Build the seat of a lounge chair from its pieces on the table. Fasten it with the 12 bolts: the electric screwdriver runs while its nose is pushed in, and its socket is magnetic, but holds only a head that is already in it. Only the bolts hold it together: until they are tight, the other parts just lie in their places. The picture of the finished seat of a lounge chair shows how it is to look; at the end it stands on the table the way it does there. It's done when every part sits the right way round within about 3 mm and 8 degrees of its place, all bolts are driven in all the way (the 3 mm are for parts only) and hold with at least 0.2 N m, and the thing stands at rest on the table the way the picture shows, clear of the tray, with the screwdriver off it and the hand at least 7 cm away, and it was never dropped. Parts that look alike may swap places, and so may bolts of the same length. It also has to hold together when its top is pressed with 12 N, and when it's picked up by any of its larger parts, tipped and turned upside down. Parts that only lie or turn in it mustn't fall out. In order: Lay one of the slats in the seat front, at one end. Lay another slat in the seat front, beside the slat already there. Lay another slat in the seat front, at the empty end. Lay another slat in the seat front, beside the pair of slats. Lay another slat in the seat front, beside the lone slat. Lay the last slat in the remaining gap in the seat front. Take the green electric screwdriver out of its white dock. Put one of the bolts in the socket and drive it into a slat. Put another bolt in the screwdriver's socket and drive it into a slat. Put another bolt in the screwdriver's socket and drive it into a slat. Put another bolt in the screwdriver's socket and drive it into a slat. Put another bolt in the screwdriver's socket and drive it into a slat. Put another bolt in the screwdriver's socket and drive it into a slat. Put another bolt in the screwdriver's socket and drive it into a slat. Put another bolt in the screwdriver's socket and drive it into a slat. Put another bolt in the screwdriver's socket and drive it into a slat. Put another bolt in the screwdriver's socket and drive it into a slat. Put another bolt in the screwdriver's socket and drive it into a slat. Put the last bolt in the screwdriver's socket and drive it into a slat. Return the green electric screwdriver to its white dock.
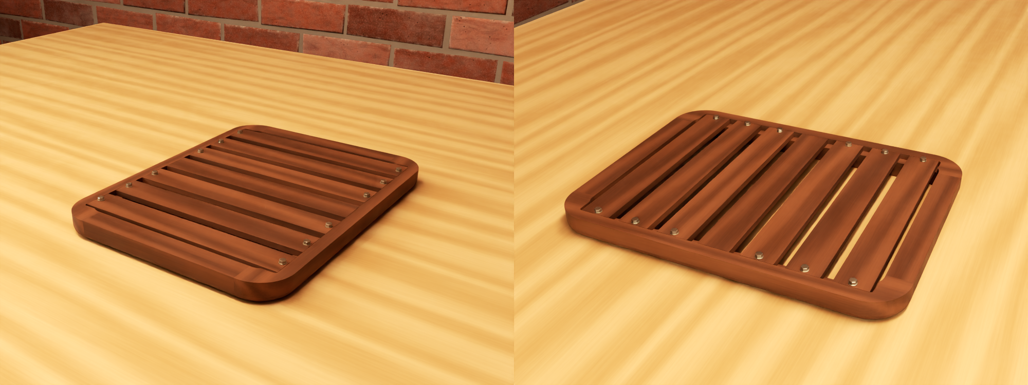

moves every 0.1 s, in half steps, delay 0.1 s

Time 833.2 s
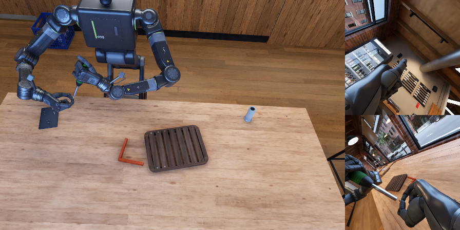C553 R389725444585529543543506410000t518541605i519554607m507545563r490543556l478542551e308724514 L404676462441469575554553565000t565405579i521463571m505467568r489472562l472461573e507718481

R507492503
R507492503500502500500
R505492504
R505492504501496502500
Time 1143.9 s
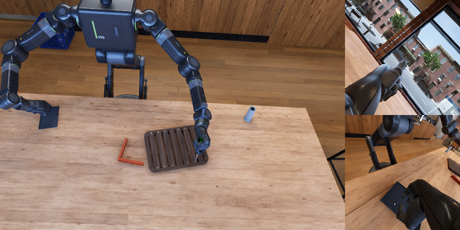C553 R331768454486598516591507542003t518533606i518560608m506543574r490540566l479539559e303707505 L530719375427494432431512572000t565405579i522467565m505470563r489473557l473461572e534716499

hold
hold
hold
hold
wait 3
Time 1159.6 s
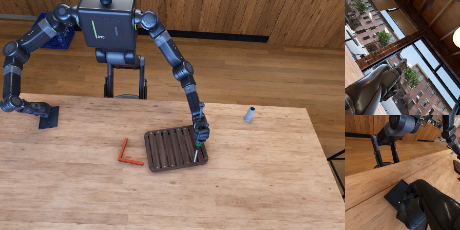C553 R330774455485598514588507548003t518533606i518560608m506543574r490540566l479539559e304709505 L533722396430461441429534561000t565405579i522467565m505470562r489473557l473461572e528729506

R501514504 L502452506498500501500
R501518504 L501458504
R499516503 L501468502
R500510500 L500478500
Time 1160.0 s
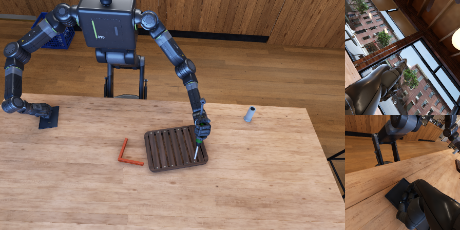C553 R330777455485598514587507548003t518533606i518560607m506543574r490540566l479539559e305710505 L533715396430460441429534561000t565405579i522467565m505470562r489473557l473461572e530728508

R498506501500500500500i500501501
hold
hold
R498506501i500501501
R497508499t500503499i500498500m500500499r500500499l500500499 L497494502
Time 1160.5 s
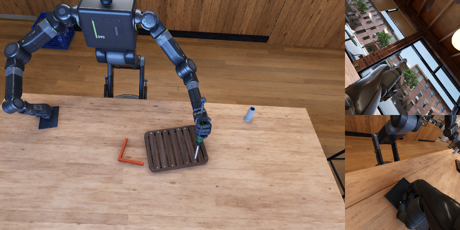C553 R330777455485598514587507548002t518534606i519559607m506543574r490540566l479539559e305710505 L533713396430459441429534561000t565405579i522467565m505470562r489473557l473461572e531728509

Rt500505498i500496499m500500497r500500497l500500497
Rt500505498i500496499
Rt500504498m500500497r500500497l501500497
Ri500497500m500500497r500500497
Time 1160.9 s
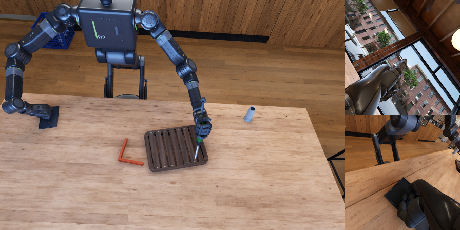C553 R330778455485598514587506549000t518539604i519556605m506543571r490540563l479539556e306711504 L533713396430459441429534561000t565405579i522467565m505470562r489473557l473461572e531728509

Rt500502500m500500497r500500497l501501498
Ri500497500m500500497r500500497l500500498
Rt500502500m500500497r500500497l500500498
R497502502t500503499i500497499m500500497l500500498
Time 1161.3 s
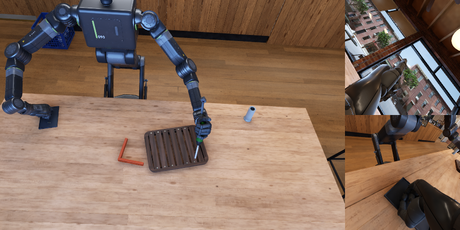C553 R330778455485598514587506549000t518540604i519555605m506543567r490540559l479539553e306711504 L533713396430459441429534561000t565405579i522467565m505470562r489473557l473461572e531728509

R497496502i500497499m500500497r500501498
R497492502m500501498l500501499
R498486504t500503499i500496499m500501498
R501478504i501496499m500501499r499501499l500501499
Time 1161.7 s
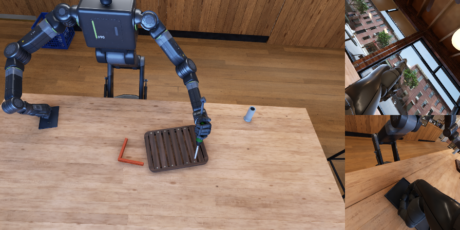C553 R330777455485598514587507549000t518541604i519554606m506544564r490541558l479540552e305710505 L533713396430460441429534561000t565405579i522467565m505470562r489473557l473461572e531728509

R499474506m500501499
R498480504t501505498i501496498r500501499l500501499
R498490504r500501499
Rl500501500
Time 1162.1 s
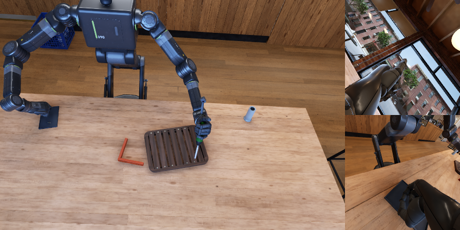C553 R330773455484598514587507548000t518541605i519554607m506545563r490542557l479541551e304709506 L533713396430459441429534561000t565405579i522467565m505470562r489473557l473461572e531728509

Rr500501499
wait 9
Ri501495498
hold
hold
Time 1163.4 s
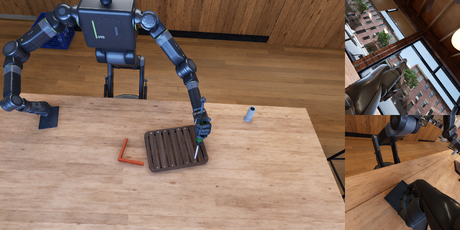C553 R330773456485598514587507548000t518541605i520554607m506545563r490543556l478542551e304709506 L533713396430460441429534561000t565405579i522467565m505470562r489473557l473461572e531728509

hold
Ri500496497
hold
hold
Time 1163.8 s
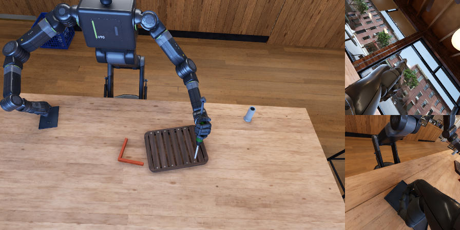C553 R330773456485598514587507548000t518541605i520553607m506545563r490543556l478542551e304709506 L533713396430460441429534561000t565405579i522467565m505470562r489473557l473461572e531728509

hold
hold
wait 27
Rt501504498i501495497
hold
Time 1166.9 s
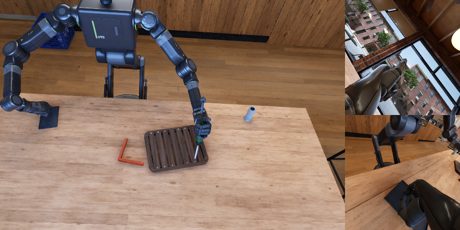C553 R330773456485598514587507548000t518541605i519554607m506545563r490543556l478542551e304709506 L533713396430460441429534561000t565405579i522467565m505470562r489473557l473461572e531728509

hold
hold
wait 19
R499488503 L493492504499504498500
R499466503 L477480513499510498500
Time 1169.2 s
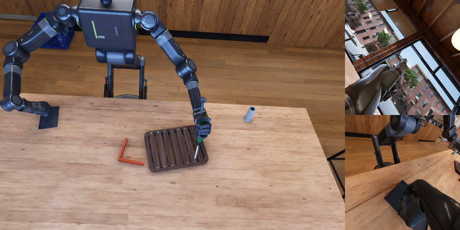C553 R330773456485598514587507548000t518541605i520553607m506545563r490543556l478542551e304709506 L533713396430460441429534561000t565405579i522467565m505470562r489473557l473461572e531728509

R504446502502504499500e490476499 L455468522498516497500
R508442497509510499500 L431466533496524498500
R514446493513516498500 L416466540496532498500
R517454489518520498500 L405468541496536498500
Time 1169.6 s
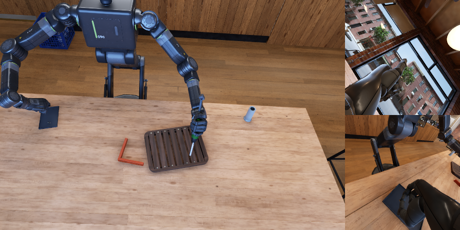C553 R331764455486597518589505545000t518541605i520553607m506545563r490543556l478542551e303705504 L523708401423459451437536569000t565405579i522467565m505470562r489473557l473461572e535727514

R518460491518520498500 L402466540495536496500
R519470492518520498500 L401466543495536496500
R519478492519520500500 L405464545495538496500
R519482492519520500500 L408468546495536496500
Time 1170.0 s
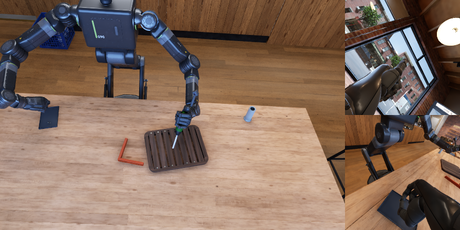C553 R335757454490595530594499534000t518541605i520553607m506545563r490543556l478542551e305705501 L506703409414459470454538580000t565405579i522467565m505470562r489473557l473461572e537726516

R520482494516520499500 L409472543495536496500
R520482494516520499500 L408470541493536497500
R520484494518522498500 L406466540493538497500
R520486494518522498500 L406466543495536496500
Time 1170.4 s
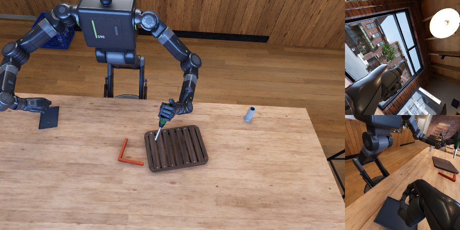C553 R339754453495591542598496520000t518541605i520553607m506545563r490543556l478542551e308705498 L488698419409460493475541588000t565405579i522467565m505470562r489473557l473461572e538724516

R518484495518520498500 L404468544495536496500
R518484495516520499500 L405470548495536496500
R518484495516520499500 L404472546495536496500
R518486495518520498500 L400468544495536496500
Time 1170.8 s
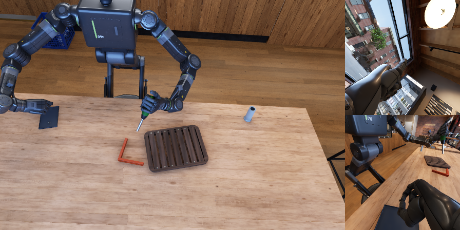C553 R344750452504584554600493504000t518541605i520553607m506545563r490543556l478542551e310706496 L468691429410461520501544590000t565405579i522467565m505470562r489473557l473461572e536722510

R518486495518520498500 L400466541493536497500
R518486495518520498500 L404466539493536497500
R518486495518522498500 L404468539493536497500
R517488493518522498500 L405468541495534496500
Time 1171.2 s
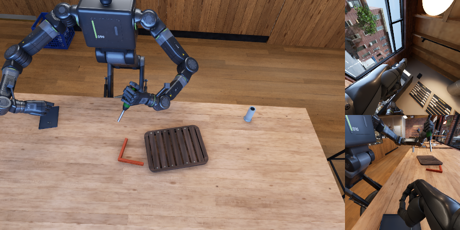C553 R348747451513577563599492489000t518541605i520553607m506545563r490543556l478542551e312707495 L449686438418463543523547585000t565405579i522467565m505470562r489473557l473461572e530721501

R518488495516520499500e501500497 L404468544495534496500
R518488495516520499500 L404470546495536496500
R518486495516520499500 L403474545493536497500
R518488495518522498500 L403472542493534497500
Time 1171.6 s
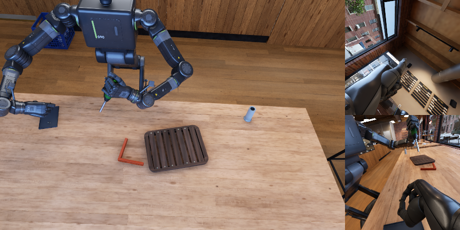C553 R352745450524569569596493474000t518541605i520553607m506545563r490543556l478542551e312707495 L430681447430466563544549575000t565405579i522467565m505470562r489473557l473461572e520720490

R518488495518520498500 L401470543493534497500
R518488498518520498500 L400472544495534496500
R521486499518520498500 L404474544495532496500
R521488499518522498500 L423476536496526498500
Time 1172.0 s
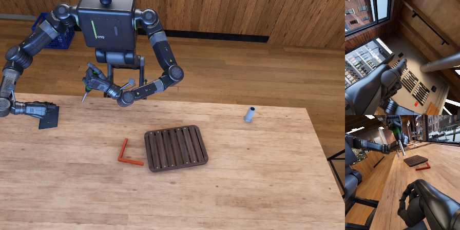C553 R356743449534560573592496460000t518541605i520553607m506545563r490543556l478542551e311709496 L412676456447469579561550561000t565405579i522467565m505470562r489473557l473461572e506717479

R522486497516522499500 L451480527496518501500
R522486497516520499500 L478488514497508499500
R522484497518520498500
R521486496519520500500
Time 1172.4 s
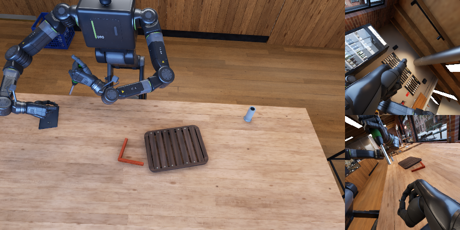C553 R360740448545551573585500448000t518541605i520553607m506545563r490543556l478542551e310710498 L403673460456471585568551553000t565405579i522467565m505470562r489473557l473461572e499715476

R519486497518520498500
R518486498516520499500
R519486500518522498500e484496515
R522484497518522498500 L502498503497500502500
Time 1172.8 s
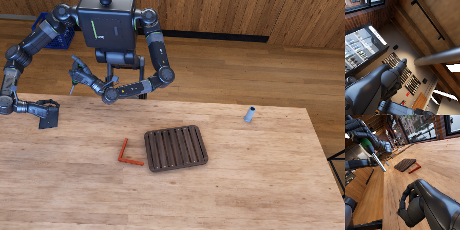C553 R364737447556541572577506437000t518541605i520553607m506545563r490543556l478542551e308710501 L403673460455471584568550553000t565405579i522467565m505470562r489473557l473461572e499715476

R525484498518520498500
R528484499516520499500
R530482502516520499500
R534478501518522498500
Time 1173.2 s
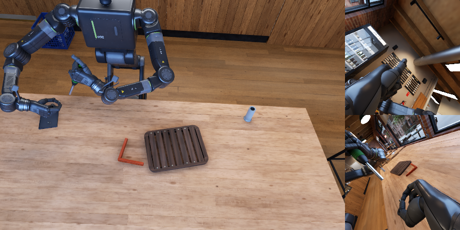C553 R369735446565533569569513429000t518541605i520553607m506545563r490543556l478542551e306710503 L403674460455471585567551553000t565405579i522467565m505470562r489473557l473461572e499715476

R542474501518520498500 L502496503
R547466503518520498500
R548462504514518500500
R542466506
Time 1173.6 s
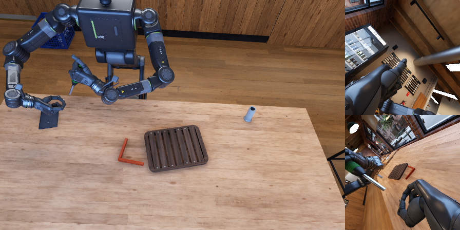C553 R378729445575523561557522421000t518541605i520553607m506545563r490543556l478542551e303709507 L403674460456471585567551553000t565405579i522467565m505470562r489473557l473461572e499715476

R532474505
R522482505
R512488504
R507492503
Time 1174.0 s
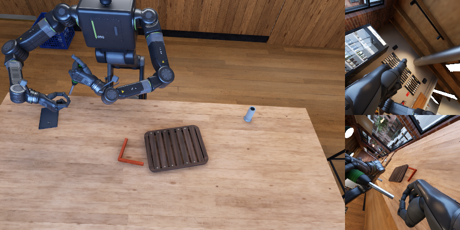C553 R383724446577522560555524420000t518541605i520553607m506545563r490543556l478542551e302708507 L403673460456471585567551553000t565405579i522467565m505470562r489473557l473461572e499715476

R505494504
hold
hold
hold
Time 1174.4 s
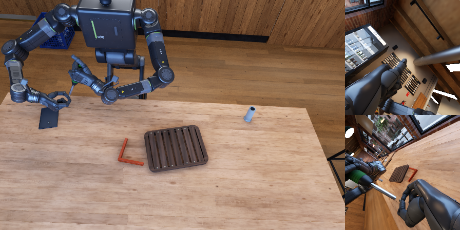C553 R384724446577522560555524420000t518541605i520553607m506545563r490543556l478542551e302708507 L403673460456471585567551553000t565405579i522467565m505470562r489473557l473461572e499715476

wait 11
Rt501504499
hold
hold
Ri501495496
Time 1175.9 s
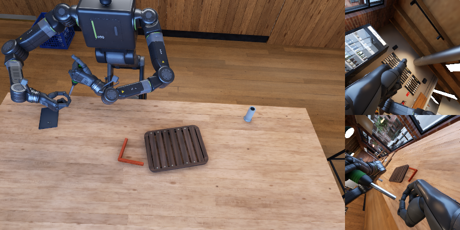C553 R384724446577522560555524420000t519541606i520553607m506545563r490543556l478542551e302708507 L403673460456471585567551553000t565405579i522467565m505470562r489473557l473461572e499715476

Rt501504498
hold
hold
hold
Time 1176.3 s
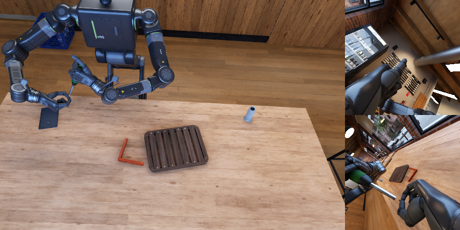C553 R384724446577522560555524420000t519541606i520553607m506545563r490543556l478542551e302708507 L403673460456471585567551553000t565405579i522467565m505470562r489473557l473461572e499715476

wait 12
R502496503497504499500
R501494504493514500500 L501494502502494499500
R499492506488522500500 L500492500504490499500
R500492507486528500500 L500492500506488501500
R502494506484528498500 L500492500506488501500
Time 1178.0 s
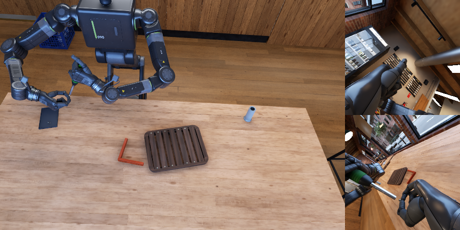C553 R384723446583525550546519414000t519541606i520553607m506545563r490543556l478542551e298707513 L402673460452469582565550557000t565405579i522467565m505470562r489473557l473461572e501717477

R502494506484528498500e474486541 L499494498506488501500
R502494503484528498500 L498494497506488501500
R503494505486528500500 L498494497506488501500
R503492505487524499500 L499492498504490499500
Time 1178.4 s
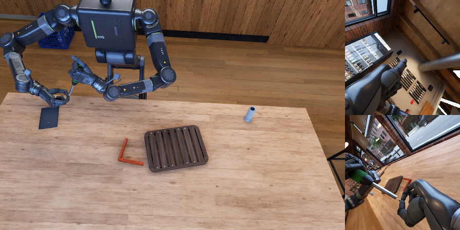C553 R384723446590528533531511406000t519541606i520553607m506545563r490543556l478542551e295705519 L401672459446466577561548563000t565405579i522467565m505470562r489473557l473461572e502718479

R502494503493514500500 L501494502
R503498501497506499500 L502496503500498500500
R503498501
hold
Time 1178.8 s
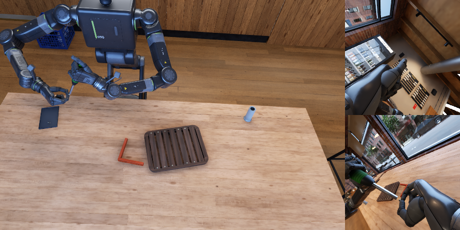C553 R385722446593530521520505402000t519541606i520553607m506545563r490543556l478542551e293704523 L401671458443464574558546567000t565405579i522467565m505470562r489473557l473461572e503720480

hold
hold
hold
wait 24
Ri500495497
